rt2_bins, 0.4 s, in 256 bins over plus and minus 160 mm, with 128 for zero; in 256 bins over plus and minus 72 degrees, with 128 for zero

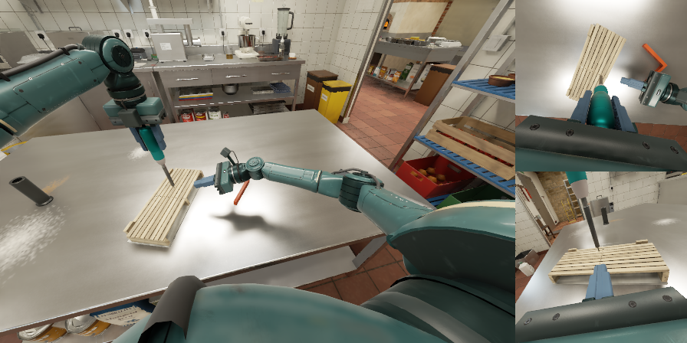R 564 15 94, 26 93 -26, 96 -26 0, 0. L 584 96 258, 1 -1 -100, -27 -96 0, 35. Base. Head -21 42. Camera 108 -30 522, 69 -26 -67, -35 -93 0

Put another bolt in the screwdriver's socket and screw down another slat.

0 162 175 124 104 135 127 255 144 167 112 128 128 128 255 128 128 128 128 128
